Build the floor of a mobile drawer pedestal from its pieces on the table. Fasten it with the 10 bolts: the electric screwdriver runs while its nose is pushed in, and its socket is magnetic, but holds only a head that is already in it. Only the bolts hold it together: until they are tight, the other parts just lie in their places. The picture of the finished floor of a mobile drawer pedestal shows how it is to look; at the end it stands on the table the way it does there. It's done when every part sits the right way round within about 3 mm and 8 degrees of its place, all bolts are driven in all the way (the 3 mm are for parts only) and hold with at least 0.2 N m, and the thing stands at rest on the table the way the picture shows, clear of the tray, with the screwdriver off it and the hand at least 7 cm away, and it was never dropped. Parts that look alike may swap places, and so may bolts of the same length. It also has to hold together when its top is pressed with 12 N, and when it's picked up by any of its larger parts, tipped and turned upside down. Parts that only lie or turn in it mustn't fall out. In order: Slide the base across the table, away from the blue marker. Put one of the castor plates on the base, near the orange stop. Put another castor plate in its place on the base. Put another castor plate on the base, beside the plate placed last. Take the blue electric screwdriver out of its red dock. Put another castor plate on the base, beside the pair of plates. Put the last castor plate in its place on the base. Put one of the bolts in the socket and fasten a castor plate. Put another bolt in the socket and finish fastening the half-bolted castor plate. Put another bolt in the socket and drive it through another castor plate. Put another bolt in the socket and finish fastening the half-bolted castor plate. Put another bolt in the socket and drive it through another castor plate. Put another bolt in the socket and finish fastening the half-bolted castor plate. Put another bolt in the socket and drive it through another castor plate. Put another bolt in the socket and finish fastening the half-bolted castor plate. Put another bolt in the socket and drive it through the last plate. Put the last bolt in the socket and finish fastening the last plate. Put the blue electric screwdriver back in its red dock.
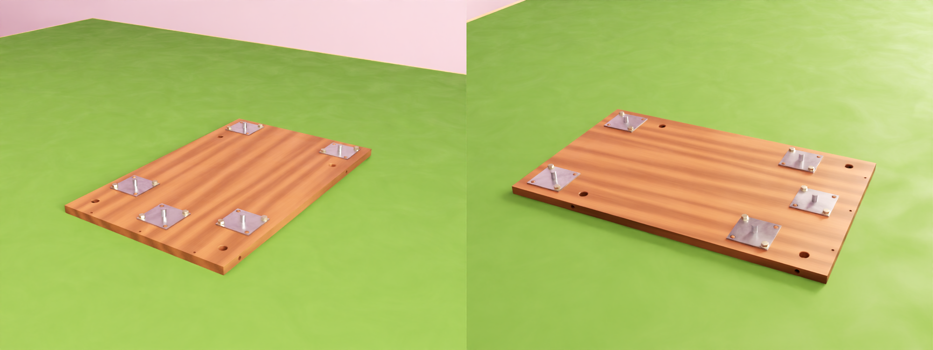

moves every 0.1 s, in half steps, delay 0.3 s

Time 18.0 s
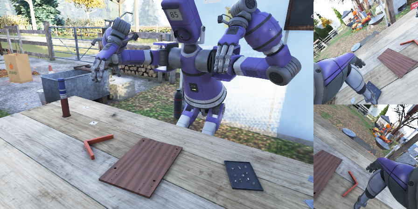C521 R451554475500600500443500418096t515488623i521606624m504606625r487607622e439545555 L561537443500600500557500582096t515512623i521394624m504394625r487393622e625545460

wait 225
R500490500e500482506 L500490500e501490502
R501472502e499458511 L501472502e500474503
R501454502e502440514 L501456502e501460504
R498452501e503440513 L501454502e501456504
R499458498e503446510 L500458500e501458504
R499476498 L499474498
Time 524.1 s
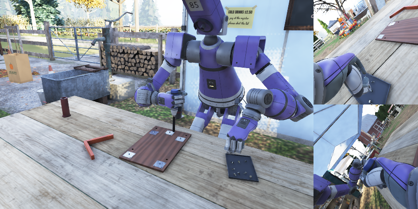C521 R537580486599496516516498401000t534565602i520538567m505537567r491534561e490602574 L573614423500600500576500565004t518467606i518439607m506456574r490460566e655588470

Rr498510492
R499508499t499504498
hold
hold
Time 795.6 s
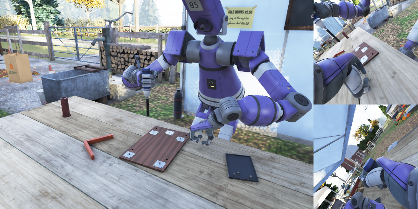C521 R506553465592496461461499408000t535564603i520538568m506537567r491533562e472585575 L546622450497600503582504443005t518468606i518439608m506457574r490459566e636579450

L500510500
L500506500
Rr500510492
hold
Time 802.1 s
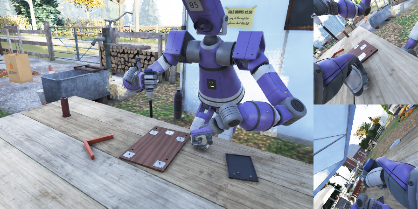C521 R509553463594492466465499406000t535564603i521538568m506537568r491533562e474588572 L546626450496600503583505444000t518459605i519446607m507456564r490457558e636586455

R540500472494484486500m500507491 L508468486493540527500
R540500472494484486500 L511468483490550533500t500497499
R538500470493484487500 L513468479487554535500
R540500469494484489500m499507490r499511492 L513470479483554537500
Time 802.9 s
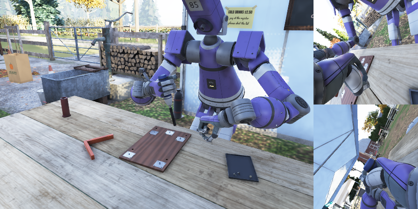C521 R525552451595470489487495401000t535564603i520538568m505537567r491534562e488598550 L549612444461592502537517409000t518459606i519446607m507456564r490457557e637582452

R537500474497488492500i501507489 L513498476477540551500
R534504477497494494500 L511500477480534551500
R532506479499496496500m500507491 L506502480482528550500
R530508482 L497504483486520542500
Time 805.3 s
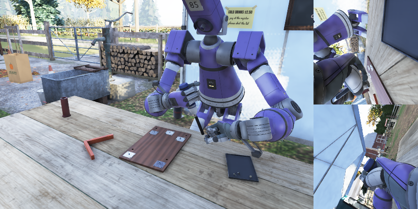C521 R543555439591458503499492400000t535564603i520538568m506537568r491534562e504601533 L546607436413546516478491403000t518459606i519446607m507456564r490457557e633587454

Ri501507489 L500498500
Rr499510492 L499494499
L496490499
Rm500507491r500510492 L496488499
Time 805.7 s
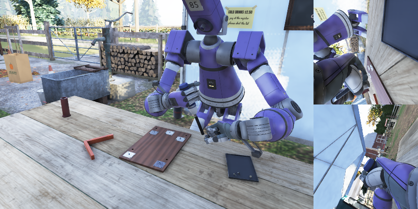C521 R543555439591458503499492400000t535564603i520538568m505537568r490533562e504601533 L546607436413546516478491403000t518459606i519446607m507456564r490457557e633587454

L496488499
L497488497
L497492500
Rm501507491 L499496501
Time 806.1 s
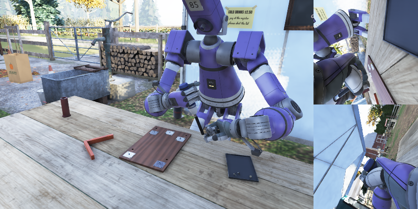C521 R543555439591458503499492400000t535564603i520538568m505537568r490533562e504601533 L546605435413546515478491403000t518459606i519446607m507456564r490457557e632586454

Ri500507489 L500498503
L500496503
L500496503
hold
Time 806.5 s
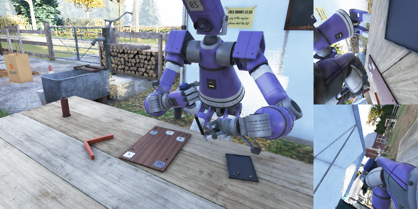C521 R543555439591458503499492400000t535564603i520538568m506537568r491533562e504601533 L545604435413546516478491403000t518459606i519446607m507456564r490457557e631586453

L499498501
L499496504
Rm500507491
L501500499
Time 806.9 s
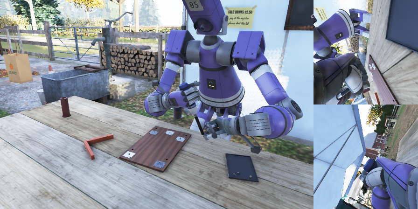C521 R543555439591458503499492400000t535564603i520538568m506537568r491533562e504601533 L545604436413546515478491403000t518459606i519446607m507456564r490457557e632586453

hold
Li500504498
Ri501507490
hold
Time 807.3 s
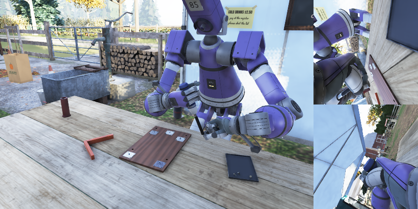C521 R543555439591458503499492400000t535564603i520538568m506537568r491533562e504601533 L545603436413546515478491403000t519459606i519446607m507456564r490457557e632586453

Rm499507491
hold
L499500501t500496498
L496500499t500495497i501505497m500500499
L494500497r500500499
L494496497i501506497
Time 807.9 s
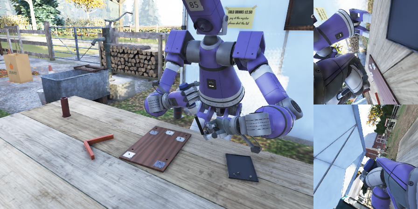C521 R543555439591458503499492400000t535564603i520538568m505537568r491533562e504601533 L545603436413546516478491403000t519459606i519446607m507456564r490457557e632586453

L496494499
Rm500507490 L496494499m500499499
L494494500
L492492500
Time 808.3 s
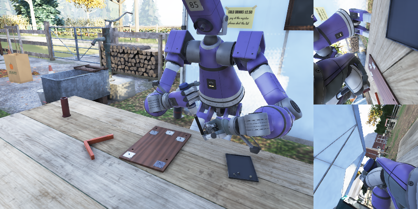C521 R543555439591458503499492400000t535564603i520538568m505537568r491533562e504601533 L544603436413546516478491403000t519459606i519446607m507456563r490457556e631586453

Rm501507491 L492490500
Ri502507489 L492488500
L493488499
L494490500
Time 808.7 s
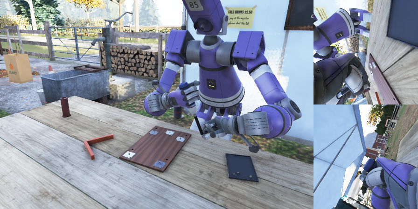C521 R543554439591459503499491400000t535564603i520538568m505537567r491533562e504601533 L544603435413546516478491403000t519459606i519446607m507455562r490457556e630586453

L494490500
Ri501507489 L494492500
hold
Lt499495497
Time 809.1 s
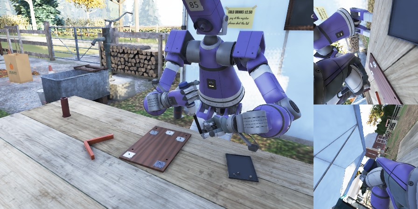C521 R543554439592460503499490400000t535564603i521538568m506537567r491533562e503600532 L543601435413547516478491403000t519459606i519446608m507455562r490457556e629585452

Rm499507491
Ri500507489
Li501504498
Li501505498
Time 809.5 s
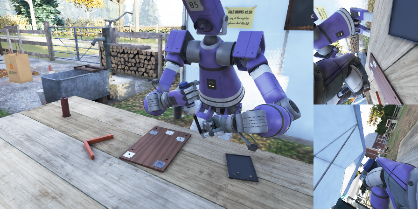C521 R543554439592460503499490400000t535564603i520538568m506537567r491533562e503600532 L542601435413547516478491403000t519459606i519447607m507455562r490457556e629585452

hold
hold
hold
hold
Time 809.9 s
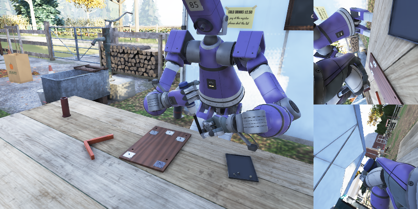C521 R543554439592460503499490400000t535564603i520538568m505537567r491533562e503600532 L542601435413547516478491403000t519459606i519447607m507455562r490457556e629585452

hold
Rm500507491 L499496499t499496497i501504498
L503500500t499496498
L508504500t499497498i500503499m500500501
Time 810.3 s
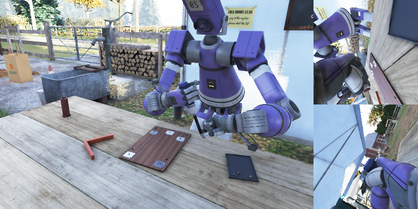C521 R543554439592460503499490400000t535564603i520538568m505537567r491533562e503600532 L542601435413547516478491403000t519459606i519447607m507455562r490457556e629585452

L511508500i499502499m500501502r500500501
L511510500t498498498
L510512499i500502499m500501502r500501502
L510514499m500500502r500501502
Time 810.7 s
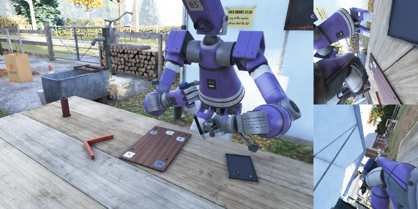C521 R543554439592460503499491400000t535564603i520538568m505537568r491533562e503601532 L543602436413546516478491403000t520459606i520447607m507455562r490457556e630586453

L510516499t501498499m500500502
L508514500m500500502r500500502
L510512499t500499499
Ri501507490 L513508499
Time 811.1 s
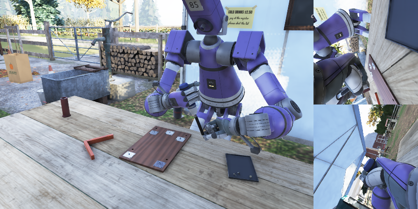C521 R543555439591458503499491400000t535564603i520538568m505537568r491533562e504601533 L545604435413546516478491403000t517459606i519447607m507456565r490458558e631586453

Rm501507491 L517504497t500499499m500500501
L517500497i500501499
L510498499
hold
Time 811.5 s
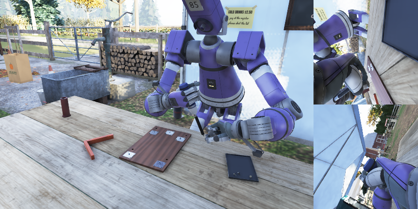C521 R543555439591458503499492400000t535564603i520538568m505537568r491533562e504601533 L547607435413546515478491403000t518459605i519447607m507456567r490458560e633587454

Rm500507491r499511492 Lm500500501
Lr500501501
hold
hold
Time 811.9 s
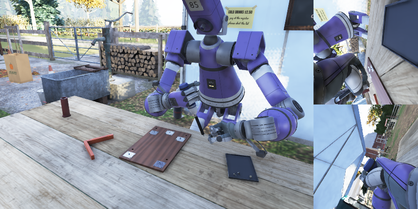C521 R543555439591458503499492400000t535564603i520538568m506537568r491534562e504601533 L550607435413546516478491403000t518459605i519447607m507456568r490458560e634586455

hold
hold
hold
hold
Rm499507491
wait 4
Ri502507489
hold
Rm500507491
Ri501507489r498510492
hold
hold
hold
Rr499510492
Rm501507490
hold
hold
Rr500510492
hold
Ri500507489
Rm500507491
hold
R497500500 L503500500t500500501i500499500m500500501r500500501
R490500499500502503500 Lt500502501m500501503r500500503
R473504496503508506500 L507500499t500508501i499492501m499500505r500501505
R455510492504514510500 L510500499m499500505
R429516486506518514500i501507489m499507491 L517500494499498496500t500507500m500500502
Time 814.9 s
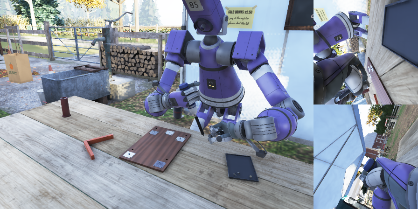C521 R543555439591458503499492400000t535564603i520538568m506537568r491533562e504601533 L550607435413546516478491403000t518459605i519447607m507456568r490459561e634586455

R411518482507524518500 L521500490499494490500t500503500m500500502r500500501
R398522480510528521500 L528498480496488479500
R390522480510530521500 L534494472494482466500
R388524479510530521500r499510492 L538492465493478453500
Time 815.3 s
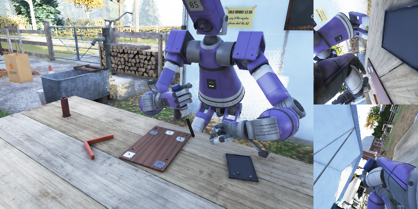C521 R534557437593463494491494401000t535564603i520538568m506537568r491533562e499600535 L552607434413547515478491403003t518466606i518440608m506456573r490460565e636586455

R392522478510530521500 L541496459494474446500
R397522479510528521500 L542500452497470443500
R402522482509526520500e462470507 L544504450501468442500
R414526485507520516500m500507491 L542508449508466443500
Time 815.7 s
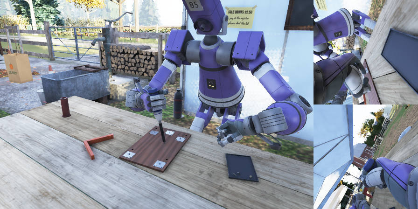C521 R515562433594476476474498403000t535564603i520538568m505537568r491533562e489595538 L558607429422562506486491401004t518467606i518439608m506457574r490460566e640580452

R426530489507516513500 L544512448513466445500e473458468
R448532493 L542518446514466449500
R463530497501504504500 L545518446515464453500e465460470
R482524499500502503500 L537518455514470463500
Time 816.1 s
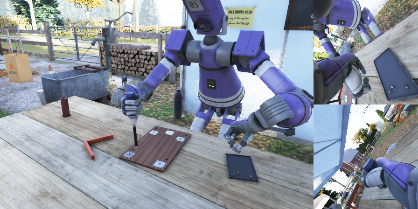C521 R493567428590491457457499410000t535564603i520538568m505537568r491533562e482590540 L568608419453588492504493400004t518467606i518439608m506457574r490460566e638573447

R492516500m501507490 L531514463511476472500
R497510500 L520510477508484483500e477488489
R500506500 L511504489503492492500
R500500500501500501500 L504502496500496497500
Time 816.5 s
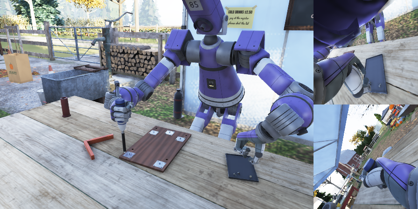C521 R483574426588495452452499412000t535564603i520538568m505537568r491533562e483589538 L579612407491600496530499405004t518467606i518439608m506457574r490460566e631566441

hold
L500500500500500500500
hold
hold
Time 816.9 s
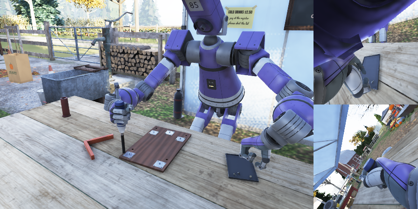C521 R482576426587495452452499413000t535564603i520538568m506537568r491533562e483590538 L583614404500600500537500407004t518467606i518439608m506457574r490460566e627564440

Rm500507491
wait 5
Rm499507491
hold
hold
hold
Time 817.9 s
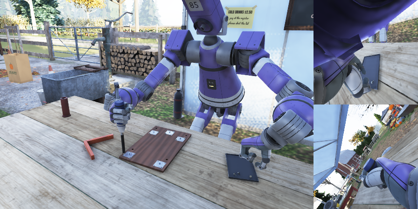C521 R482576426587495452452499413000t535564603i520538568m505537568r491533562e483589538 L582614404500600500537500407004t518467606i518439608m506457574r490460566e627564440

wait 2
Ri502507489
Rm500507491
hold
Ri501507489
hold
Rm501507490
R500500500
hold
R500502503
R500504503
R499504501
R500502500m500507491
R500504500
